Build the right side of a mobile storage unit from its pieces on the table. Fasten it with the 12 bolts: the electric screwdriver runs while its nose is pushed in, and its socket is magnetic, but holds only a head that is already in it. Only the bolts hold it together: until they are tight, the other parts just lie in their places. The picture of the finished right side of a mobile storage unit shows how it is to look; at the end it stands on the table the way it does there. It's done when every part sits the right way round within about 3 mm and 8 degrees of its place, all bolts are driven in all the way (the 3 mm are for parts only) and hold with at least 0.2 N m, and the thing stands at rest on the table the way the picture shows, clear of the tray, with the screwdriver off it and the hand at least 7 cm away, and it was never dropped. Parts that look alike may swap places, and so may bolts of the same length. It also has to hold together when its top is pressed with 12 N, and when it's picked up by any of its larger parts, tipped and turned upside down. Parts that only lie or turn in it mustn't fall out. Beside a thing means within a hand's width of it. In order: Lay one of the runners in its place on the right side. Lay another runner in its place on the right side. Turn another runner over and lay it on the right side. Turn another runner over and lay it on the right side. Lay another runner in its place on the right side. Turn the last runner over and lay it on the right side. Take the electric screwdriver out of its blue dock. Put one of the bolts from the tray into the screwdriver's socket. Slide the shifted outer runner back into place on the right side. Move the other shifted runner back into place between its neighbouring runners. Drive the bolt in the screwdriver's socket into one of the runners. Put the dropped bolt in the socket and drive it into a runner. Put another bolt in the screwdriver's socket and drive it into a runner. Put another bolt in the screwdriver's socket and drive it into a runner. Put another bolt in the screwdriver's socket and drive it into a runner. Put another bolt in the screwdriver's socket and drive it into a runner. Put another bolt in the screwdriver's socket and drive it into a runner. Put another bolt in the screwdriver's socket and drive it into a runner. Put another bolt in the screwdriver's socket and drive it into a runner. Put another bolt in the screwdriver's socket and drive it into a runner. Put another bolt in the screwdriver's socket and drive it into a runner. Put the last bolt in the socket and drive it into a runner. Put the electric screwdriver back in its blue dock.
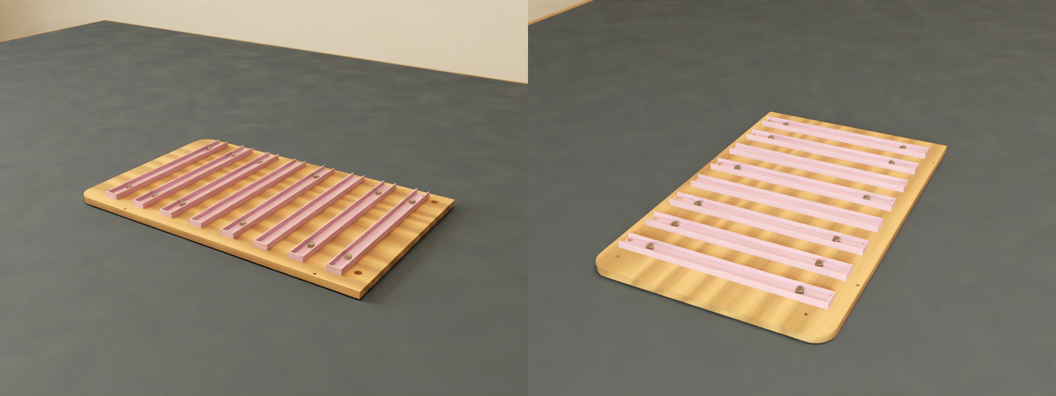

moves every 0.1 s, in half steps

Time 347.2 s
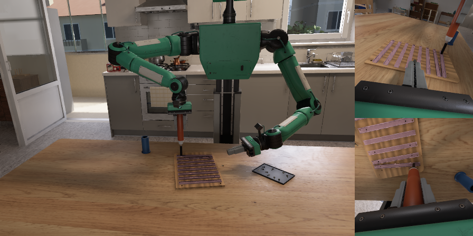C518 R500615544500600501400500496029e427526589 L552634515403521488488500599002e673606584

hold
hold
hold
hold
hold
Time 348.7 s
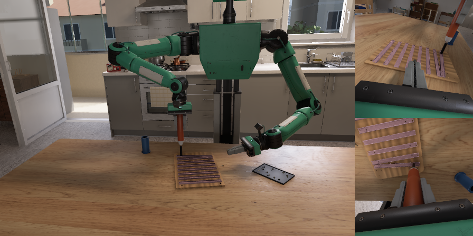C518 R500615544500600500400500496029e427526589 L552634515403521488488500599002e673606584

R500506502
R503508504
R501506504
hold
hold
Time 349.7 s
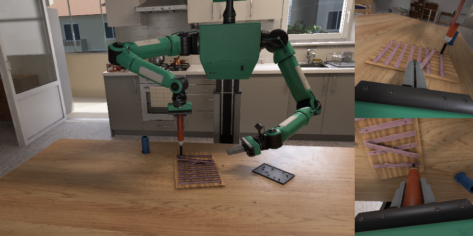C518 R500615544499600500400499497030e427526589 L552634515403521488488500599002e673606584

hold
hold
hold
hold
hold
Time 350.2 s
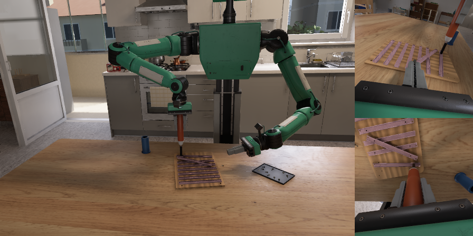C518 R500615544499600500400499496030e427526589 L552634515403521488488500599002e673606584

hold
hold
hold
hold
hold
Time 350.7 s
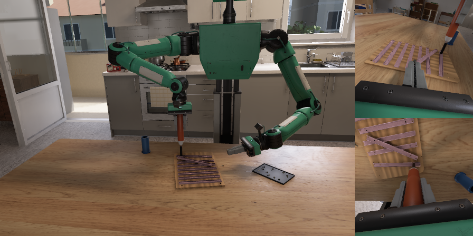C518 R500615544500600500400500496030e427526589 L552634515403521488488500599002e673606584

hold
hold
hold
hold
hold
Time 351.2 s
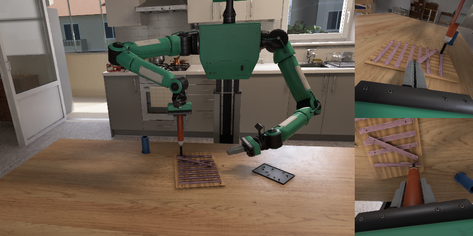C518 R500615544500600500400500496030e427526589 L552634515403521488488500599002e673606584

hold
hold
R501504504
R501498504
R501494504
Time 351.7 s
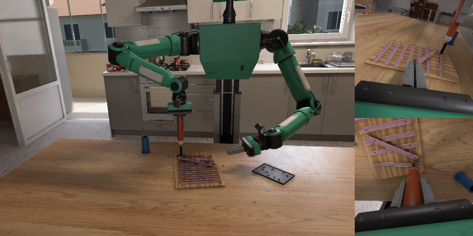C518 R500615544500600500400500496030e427526589 L552634515403521488488500599002e673606584

hold
R501502504
R501508504
R501512504
hold
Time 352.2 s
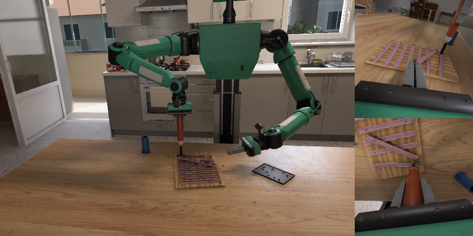C518 R500615544500600500400500496030e426526589 L552634515403521488488500599002e673606584

hold
hold
hold
hold
hold
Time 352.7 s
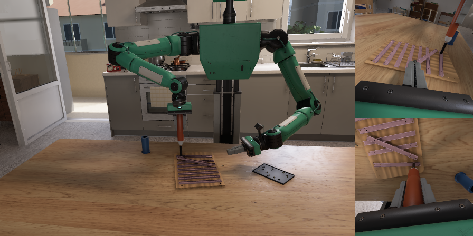C518 R500615544500600500400500496030e426526590 L552634515403521488488500599002e673606584

hold
R501506504
hold
hold
hold
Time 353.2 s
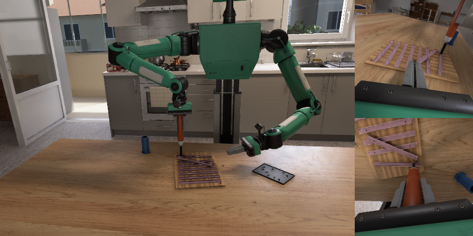C518 R500615544499600500400499496030e427526589 L552634515403521488488500599002e673606584

hold
hold
hold
hold
hold
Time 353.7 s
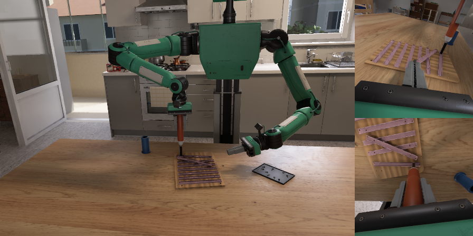C518 R500615544499600500400499496030e427526589 L552634515403521488488500599002e673606584

hold
hold
hold
hold
hold
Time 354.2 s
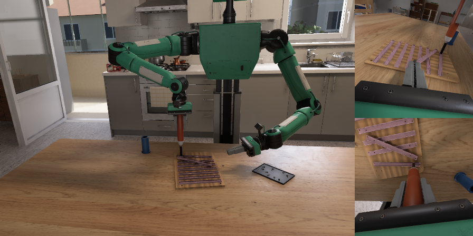C518 R500615544499600500400499496030e427526589 L552634515403521488488500599002e673606584

hold
hold
hold
hold
hold
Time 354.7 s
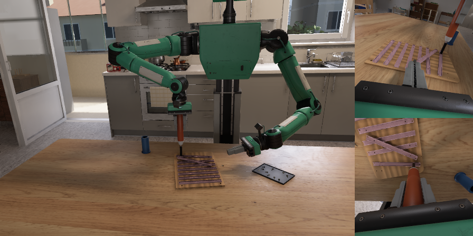C518 R500615544499600500400499496030e427526589 L552634515403521488488500599002e673606584

hold
hold
hold
hold
hold
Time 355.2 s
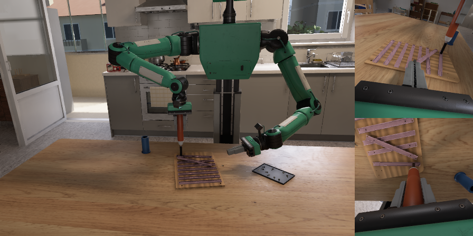C518 R500615544500600501400500496030e427526589 L552634515403521488488500599002e673606584

hold
hold
hold
hold
hold
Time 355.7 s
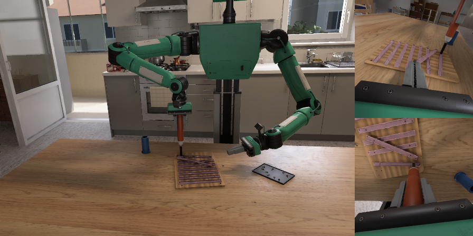C518 R500615544500600501400500496030e427526589 L552634515403521488488500599002e673606584

hold
hold
hold
hold
hold
